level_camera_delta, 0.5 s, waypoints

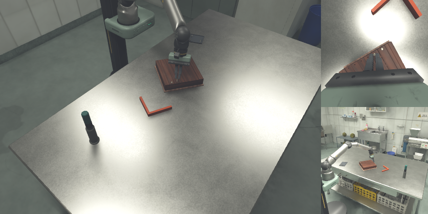R 97 848 971, -6 96 -29, -98 0 20, 6. Base. Camera 933, 0 75 66, 100 0 0

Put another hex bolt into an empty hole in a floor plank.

R500508500500500500501
